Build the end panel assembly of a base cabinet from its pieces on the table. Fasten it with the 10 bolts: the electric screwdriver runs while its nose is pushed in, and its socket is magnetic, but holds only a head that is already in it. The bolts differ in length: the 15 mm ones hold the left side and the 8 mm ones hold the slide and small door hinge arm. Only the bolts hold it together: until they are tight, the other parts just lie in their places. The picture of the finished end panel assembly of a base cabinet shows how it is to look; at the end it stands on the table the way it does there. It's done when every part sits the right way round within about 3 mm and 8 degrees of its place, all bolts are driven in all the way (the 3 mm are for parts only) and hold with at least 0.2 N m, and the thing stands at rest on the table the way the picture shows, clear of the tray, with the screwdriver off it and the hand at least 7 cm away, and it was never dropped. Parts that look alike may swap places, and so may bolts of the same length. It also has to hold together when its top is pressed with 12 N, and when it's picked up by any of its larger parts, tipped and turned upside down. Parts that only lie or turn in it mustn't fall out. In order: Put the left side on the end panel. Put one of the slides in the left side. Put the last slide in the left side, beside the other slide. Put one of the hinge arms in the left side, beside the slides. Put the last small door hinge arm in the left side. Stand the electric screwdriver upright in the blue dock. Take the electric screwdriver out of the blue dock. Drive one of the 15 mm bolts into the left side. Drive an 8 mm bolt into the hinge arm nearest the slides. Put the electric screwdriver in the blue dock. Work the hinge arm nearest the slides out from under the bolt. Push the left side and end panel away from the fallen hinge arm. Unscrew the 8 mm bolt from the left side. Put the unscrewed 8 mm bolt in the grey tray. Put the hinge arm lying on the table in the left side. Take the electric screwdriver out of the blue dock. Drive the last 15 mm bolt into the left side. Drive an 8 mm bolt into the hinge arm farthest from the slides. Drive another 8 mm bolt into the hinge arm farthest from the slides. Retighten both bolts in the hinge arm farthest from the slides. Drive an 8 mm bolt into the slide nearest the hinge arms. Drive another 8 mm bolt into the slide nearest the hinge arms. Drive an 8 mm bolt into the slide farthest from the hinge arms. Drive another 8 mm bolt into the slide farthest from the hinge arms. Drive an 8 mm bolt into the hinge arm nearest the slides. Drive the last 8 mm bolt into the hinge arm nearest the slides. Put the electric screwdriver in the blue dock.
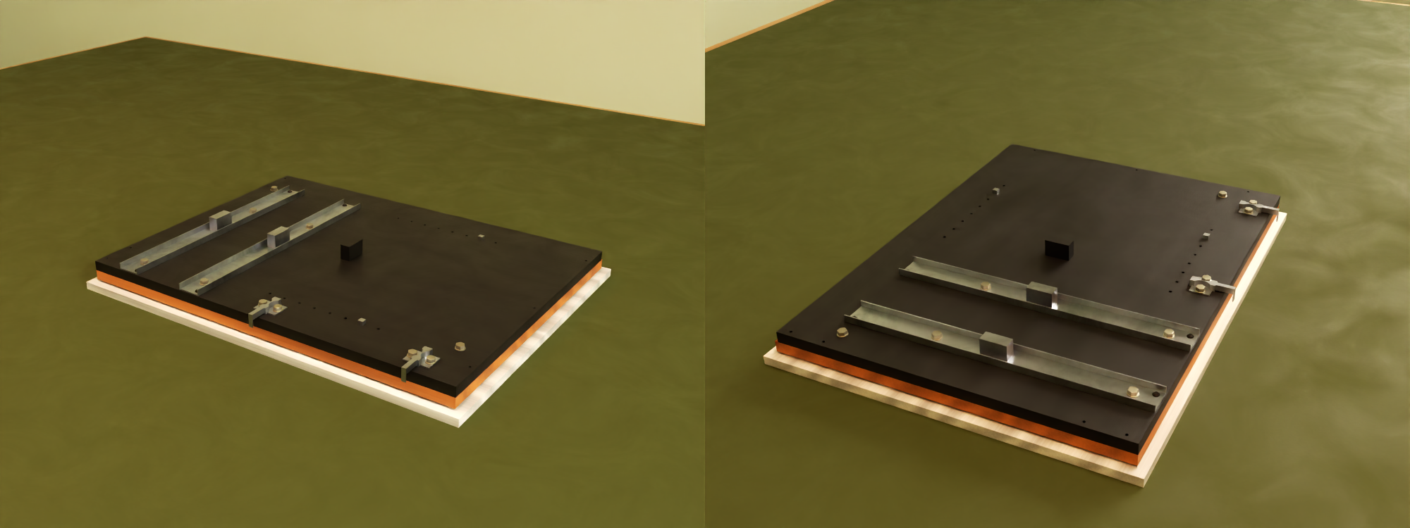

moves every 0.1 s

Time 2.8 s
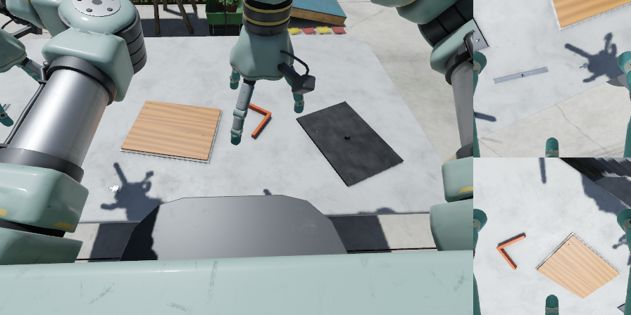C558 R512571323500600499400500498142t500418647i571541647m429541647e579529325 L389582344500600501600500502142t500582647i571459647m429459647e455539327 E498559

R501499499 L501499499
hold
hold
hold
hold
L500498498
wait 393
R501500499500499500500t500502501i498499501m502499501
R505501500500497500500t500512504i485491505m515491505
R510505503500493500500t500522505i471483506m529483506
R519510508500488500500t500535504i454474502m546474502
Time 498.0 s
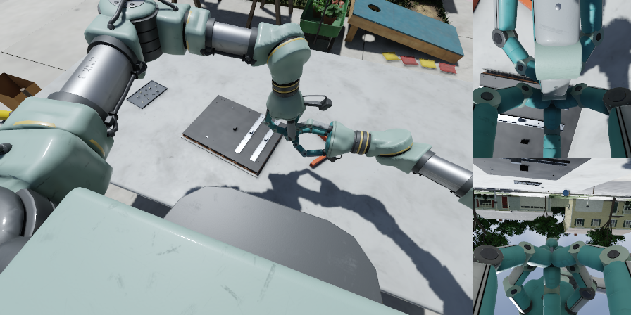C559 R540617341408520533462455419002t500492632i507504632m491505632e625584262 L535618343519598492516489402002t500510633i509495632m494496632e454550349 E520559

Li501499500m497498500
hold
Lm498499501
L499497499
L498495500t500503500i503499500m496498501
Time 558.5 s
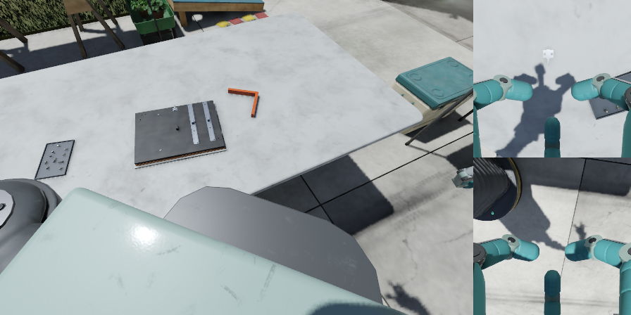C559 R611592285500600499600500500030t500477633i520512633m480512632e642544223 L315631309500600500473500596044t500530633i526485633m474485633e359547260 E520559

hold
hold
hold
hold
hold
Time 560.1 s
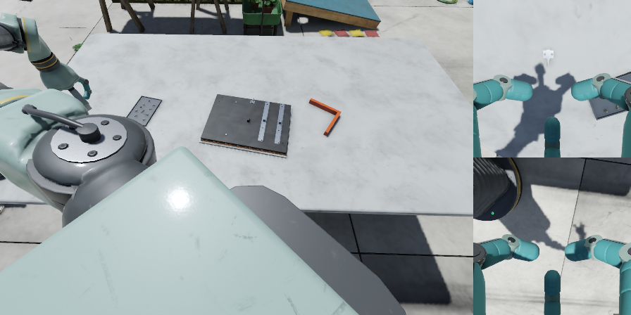C558 R625592235500600499591500458030t500477633i520512633m480512632e628545166 L368632383500600500516500599044t500530633i526485633m474485633e386547320 E547559

hold
hold
hold
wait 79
L500501499
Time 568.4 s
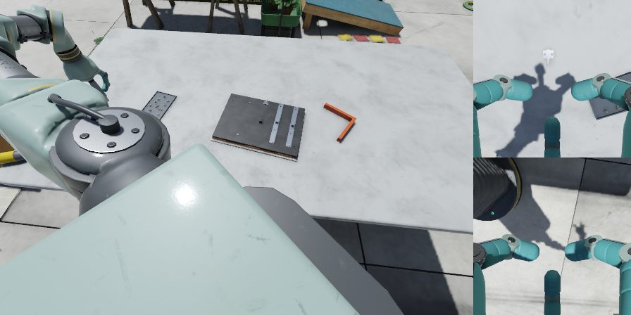C558 R625592226500600499587500451030t500477633i520512633m480512632e622545156 L380632393500600500523500597044t500530633i526485633m474485633e394547329 E550559

L500504499
L500512498
L500519498
L499528497
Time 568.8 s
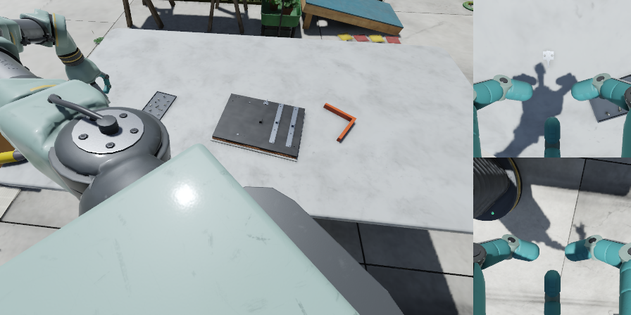C558 R625592226500600499587500451030t500477633i520512633m480512632e622545157 L380635393500600500524500597044t500530633i526485633m474485633e394549329 E550559

L499535497
L498536496
L498534495
L499527496
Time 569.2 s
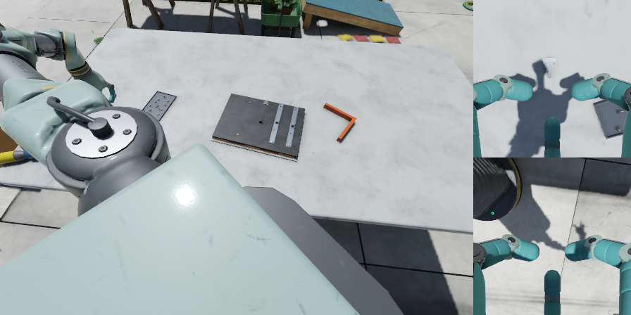C558 R625592226500600499587500451030t500477633i520512633m480512632e622545156 L379646392500600500523500597044t500530633i526485633m474485633e396554332 E550559

L499520496
L500511498
L500505498
L500501499500499500500
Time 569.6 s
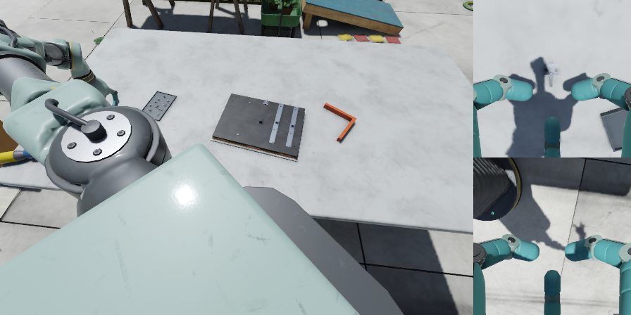C558 R625592226500600499587500451030t500477633i520512633m480512632e622545156 L379651391500600500523500597044t500530633i526485633m474485633e397556334 E550559

hold
hold
hold
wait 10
Lt500496500i497502500m503502500
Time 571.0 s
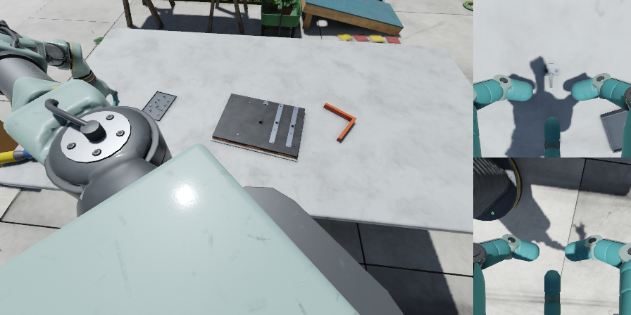C558 R625592226500600499587500451030t500477633i520512633m480512632e622545156 L379651391500600500523500597044t500530633i526485633m474485633e397556334 E550559

L500499499t500495498i494504497m506503497
L500500499t500489495i486508492m514508492
L500501498t500484492i480512486m521512486
L500503498t500482490i479512484m522512484
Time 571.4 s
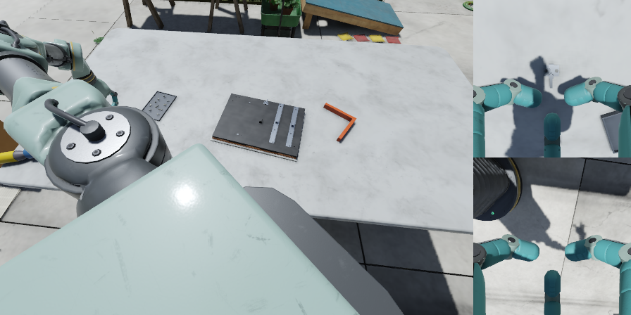C558 R625592226500600499587500451030t500477633i520512633m480512632e622545156 L379652391500600500523500597018t500519628i514492626m486492626e397557334 E550559

L500504498t500486494i485509491m516509490
L500504498t500490497i490506497m510506496
L499504498t500492499i489505497m511505496
L499505498t500488495i485507491m515507490e500506500
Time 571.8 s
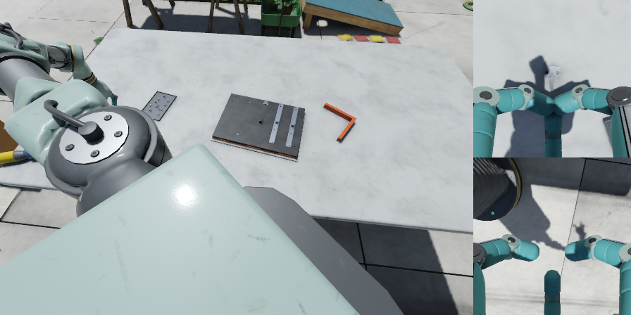C558 R625592226500600499587500451030t500477633i520512633m480512632e622545156 L379653391500600500523500597000t500509626i507497625m493497625e398558334 E550559

Re500500501 L499505498t500487494i484508488m517508487
L499506498t500488494i485508489m516508488
L499505499t500506506i505497506m495496506
L500506499t500506505m495497505
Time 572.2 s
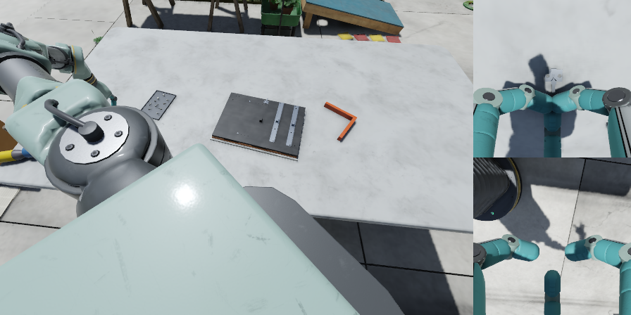C559 R626586227500600499587500451030t500477633i520512633m480512632e623539158 L379650391500600500522500597000t500507629i506497628m494497629e399554335 E550559

L501506499t500506504
L501504499
L500502499
hold
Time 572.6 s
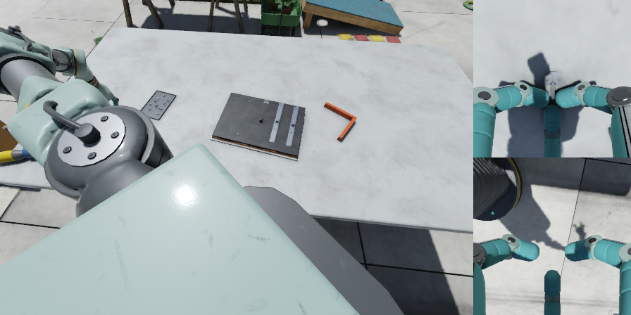C559 R626587227500600499587500451030t500477633i520512633m480512632e623540157 L379652391500600500522500597009t500513633i511494632m489494633e399555336 E550559

hold
L500499499
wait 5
L500499499
L500500498
L501501499
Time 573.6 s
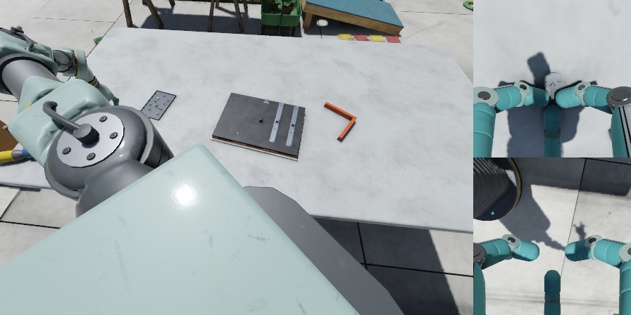C558 R626587227500600499587500451030t500477633i520512633m480512632e623540157 L379653391500600500522500597009t500513633i511494633m489494633e400555336 E550559

L501502499
L501502499
L500502499e499504499
Re500500501 Le497508495
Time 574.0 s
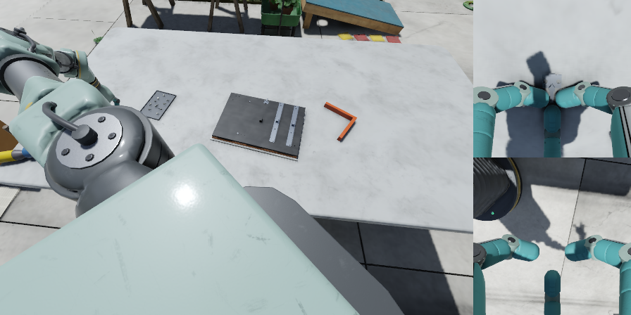C558 R626587227500600499587500451030t500477633i520512633m480512632e623540157 L380654391500600500522500597009t500513633i511494633m489494633e400556337 E550559

L499502498e495514491
R500499498e500500501 L500498499e501500501
hold
hold
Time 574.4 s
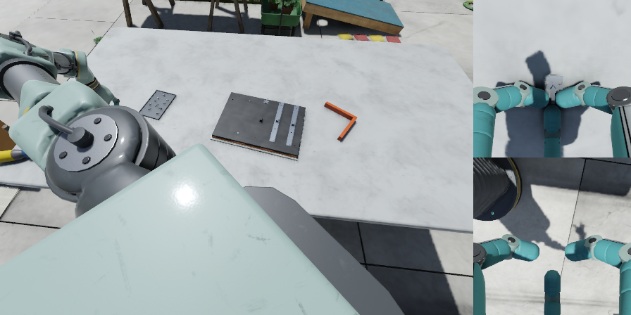C558 R626586227500600499587500451030t500477633i520512633m480512632e623539158 L380654391500600500522500597009t500513633i511494632m489494633e399557336 E550559

hold
hold
R499499499
hold
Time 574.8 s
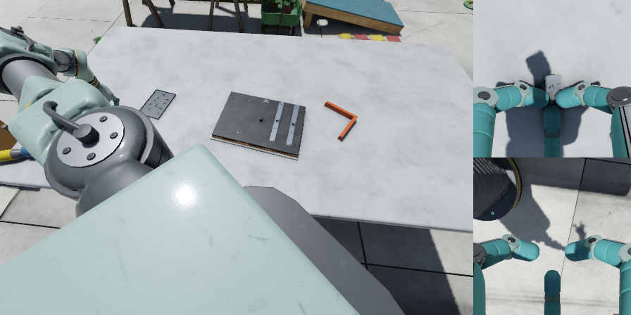C558 R625584225500600499587500451030t500477633i520512633m480512632e622538156 L380652391500600500523500597009t500513633i511494633m489494633e400554336 E550559

hold
hold
Lt500495500i496502500m505502500
hold
Lt500495500i496503500m505503500
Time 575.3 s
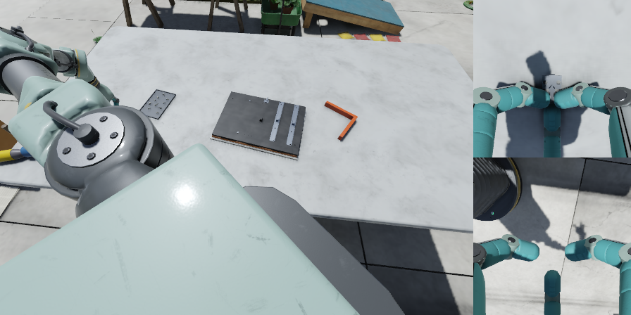C558 R626586227500600499587500451030t500477633i520512633m480512632e623539158 L380653391500600500522500597004t500510633i509495633m492495633e400555336 E550559

Lt500499500i500501500m505503500
Lt500498498i498502498m502501498
Lt500497497i496503496m503502496
L499499499
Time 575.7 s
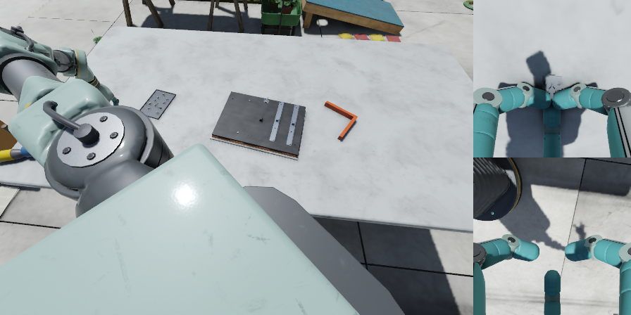C558 R626586227500600499587500451030t500477633i520512633m480512632e623539158 L380653391500600500522500597000t500509632i508495633m495497632e400555336 E550559

Lt500497498i495503497m502502498
Lt500497499
hold
hold
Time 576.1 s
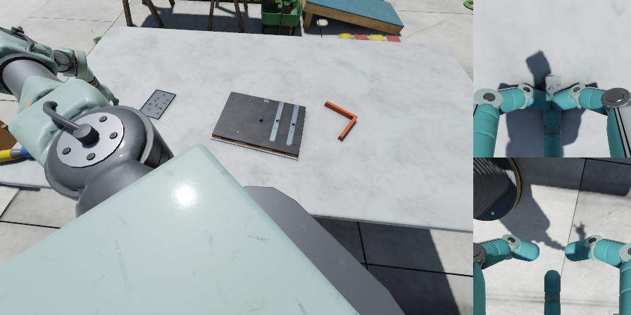C558 R625585225500600499587500451030t500477633i520512633m480512632e622538156 L380652391500600500523500597000t500508632i507495632m495497631e400554336 E550559

Lm503501498
hold
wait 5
L500497499
L500494498i497504497
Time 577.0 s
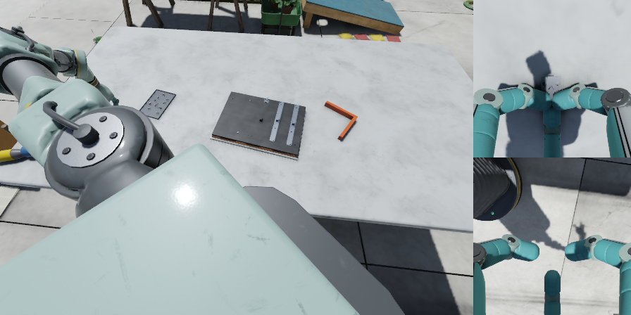C558 R626586227500600499587500451030t500477633i520512633m480512632e623539158 L380653391500600500522500597000t500508632i507495632m495497632e400555336 E550559

L500488498
L500480497
L500471498
L500465498
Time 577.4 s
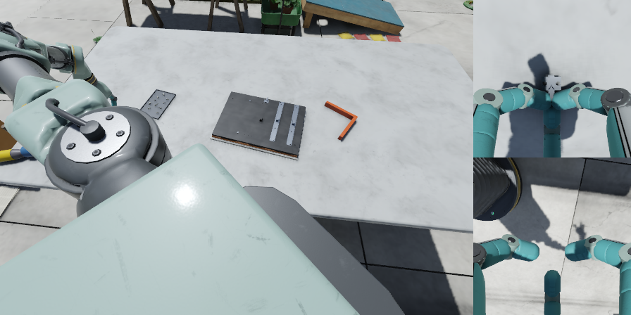C558 R625584225500600499587500451030t500477633i520512633m480512632e622538156 L380647390500600500523500597000t500508632i507495632m495497631e398551334 E550559

L500466499
L499472499
L500481500
hold
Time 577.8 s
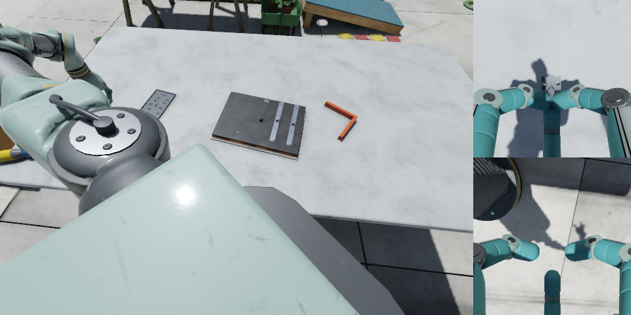C558 R626586227500600499587500451030t500477633i520512633m480512632e623539158 L379640391500600500522500597000t500508632i507495632m495497631e396547332 E550559

L500495499t500497498
hold
hold
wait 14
Lm502501499
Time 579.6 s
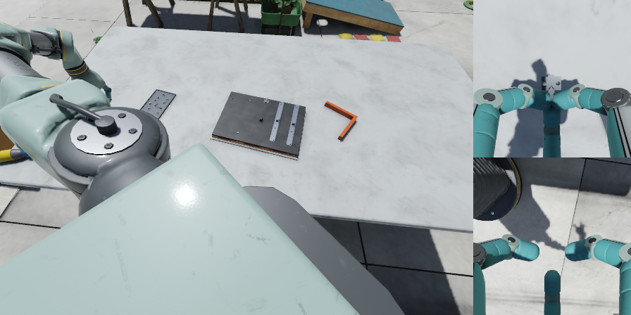C558 R626586227500600499587500451030t500477633i520512633m480512632e623539158 L379639391500600500522500597000t500508632i507495632m495497631e396547332 E550559

hold
hold
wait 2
L502498500
L506498501501498500500
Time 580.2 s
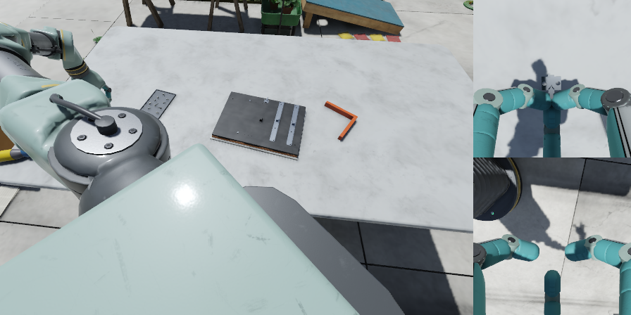C558 R626586227500600499587500451030t500477633i520512633m480512632e623539158 L380639391500600500522500597000t500508632i507495632m495497632e396547332 E550559

L514498503501494500500
L522497504500490500500
L533496507500484500500
L544495509500480500500e504496506
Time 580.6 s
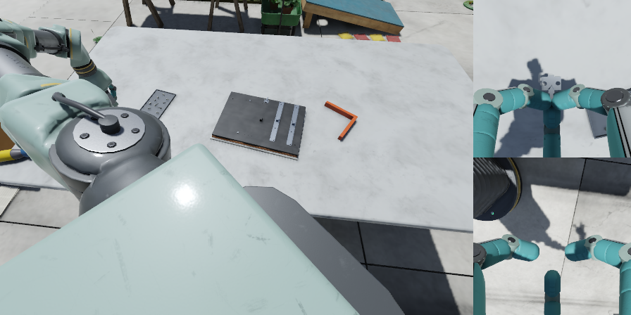C558 R626586227500600499587500451030t500477633i520512633m480512632e623539158 L386639393500600500511500599000t500508632i507495632m495497632e396545332 E550559

L554494512500475500500i497505497
L561493514500472500500
L565492516500469500500
L568491516500468500500i497504498
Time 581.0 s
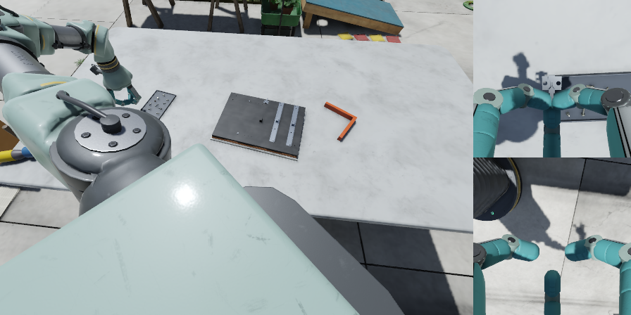C558 R626587227500600499587500451030t500477633i520512633m480512632e623539158 L402638397500600500487500599000t500508632i507495632m495497632e399545335 E550559

L569490517501467500500
L570491517501467500500e519508521
L570491517501467500500
L570491515500467500500
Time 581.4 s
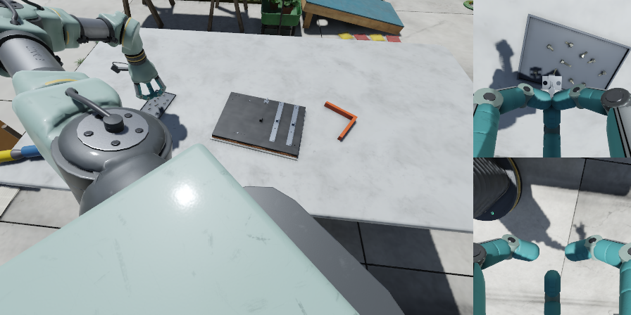C558 R626586227500600499587500451030t500477633i520512633m480512632e623539157 L425635403499600500451500587000t500508632i508495633m495497632e404546341 E550559

L569491514500467499500
L569492513500467499500i496504497
L569493514500467499500
L570493515500467500500
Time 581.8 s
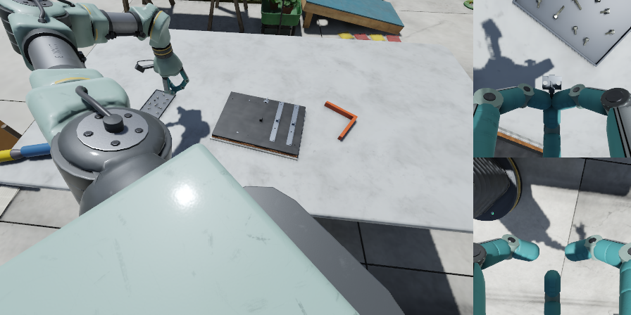C559 R625586227500600499587500451030t500477633i520512633m480512632e622539157 L446633407500600500424500565000t500508632i508495633m495497632e412549349 E550559

L569493516500467500500
L569493517501467500500
L570493517501467500500
L571492516501467500500
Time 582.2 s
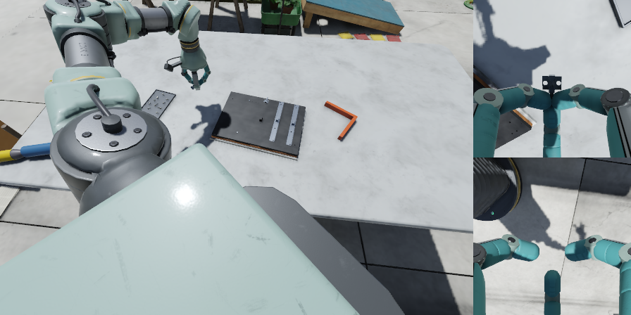C559 R625586227500600499587500451030t500477633i520512633m480512632e622539157 L464631412500600500408500540000t500508632i508495633m495497632e424553357 E550559

L571491515501467500500e556508526
L570491514501467499500
L565493514501469500500
L560496513501472499500
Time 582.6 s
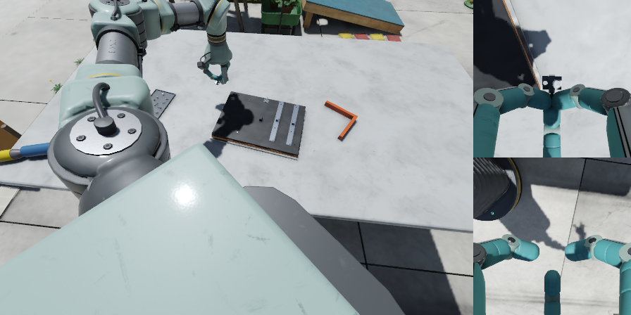C558 R625584225500600499587500451030t500477633i520512633m480512632e621538155 L488628417500600500400500503000t500508632i508495633m495497632e441554364 E550559

L552503511500476499500
L542510510500480499500
L530518507500485500500
L519522504501490500500
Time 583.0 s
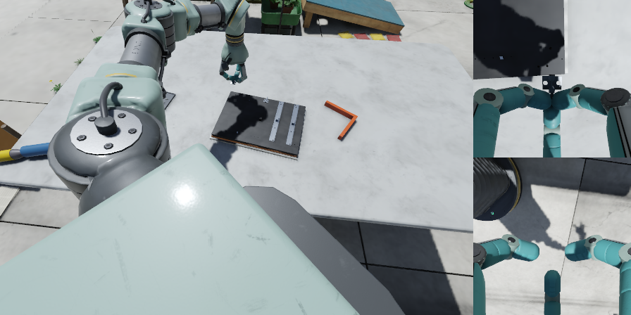C558 R625584225500600499587500451030t500477633i520512633m480512632e621538155 L500630420500600500401500484000t500508632i508495633m495497632e455556367 E550559

L510524502
L505522500
L502518499
L501513498
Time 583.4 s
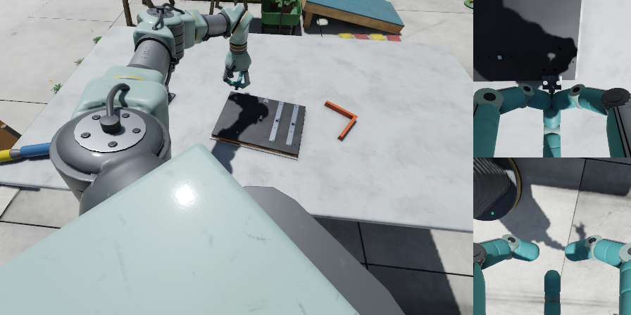C558 R625584225500600499587500451030t500477633i520512633m480512632e621538155 L503638420500600501402500479000t500508632i508495633m495497632e459560367 E550559

L501508498
hold
L500501499
hold
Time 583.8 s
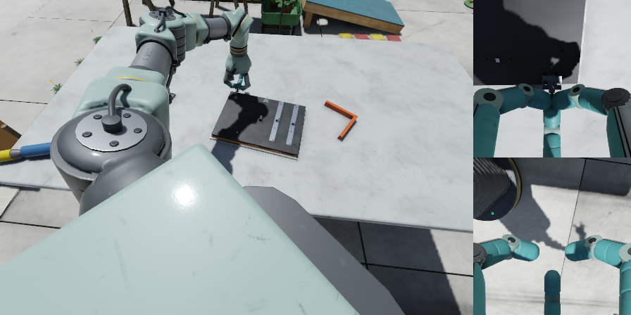C558 R625584225500600499587500451030t500477633i520512633m480512632e621538155 L503640420500600501402500479000t500508632i508495633m495497632e460562367 E550559

hold
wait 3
Li496504496
hold
hold
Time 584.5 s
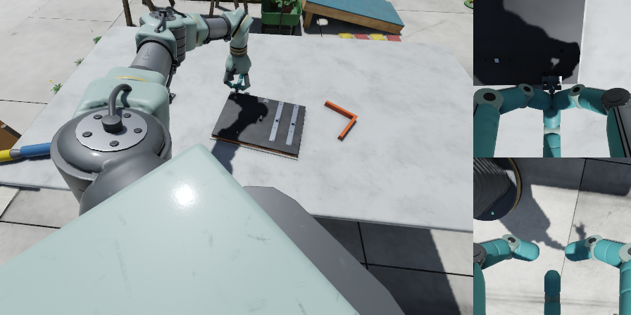C558 R625584225500600499587500451030t500477633i520512633m480512632e621538155 L503640420500600501402500479000t500508632i507495632m495497632e460562367 E550559

Li496504497m502500499
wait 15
Lm502501499
hold
hold
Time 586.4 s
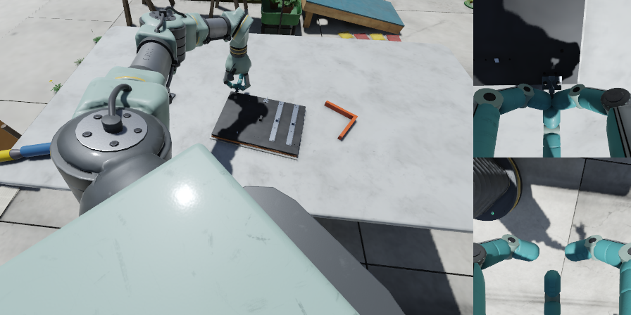C558 R625584225500600499587500451030t500477633i520512633m480512632e621538155 L503640420500600501402500479000t500508632i507495632m495497632e460562367 E550559

hold
hold
hold
hold
hold
hold
hold
hold
hold
hold
Lm502501498
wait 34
L500498499499499500500
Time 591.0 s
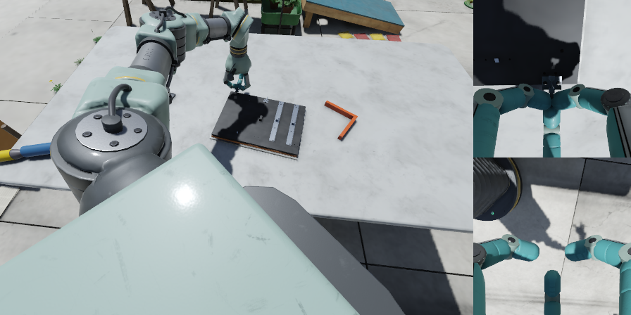C558 R625584225500600499587500451030t500477633i520512633m480512632e621538155 L503640420500600501402500479000t500508632i507495632m495497632e460562367 E550559

L500500499
L500502499
L500505498m502502498
L500506499
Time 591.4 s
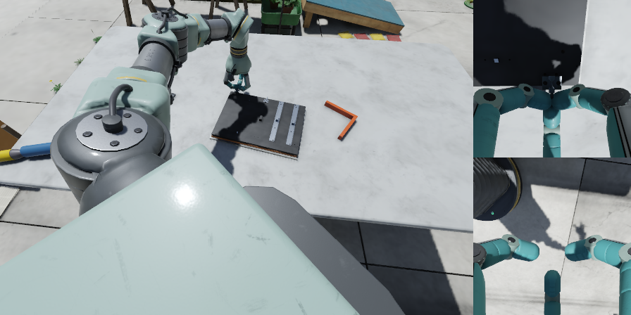C558 R625584225500600499587500451030t500477633i520512633m480512632e621538155 L503641420500600500402500479000t500508632i507495632m495497632e461562367 E550559

L500506499500499500500
L500506499
L500506499
L500506499
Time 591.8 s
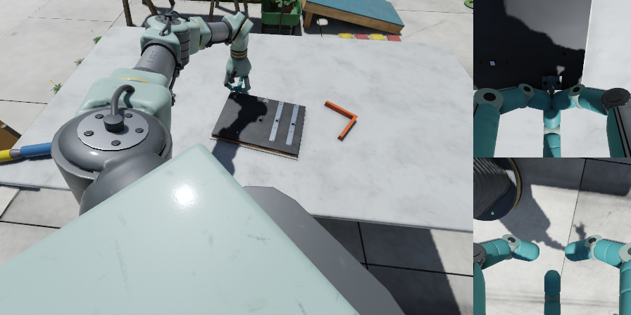C558 R625584225500600499587500451030t500477633i520512633m480512632e621538155 L504644420500600500402500478000t500508632i507495632m495497632e462564367 E550559

L500505499
hold
hold
hold
hold
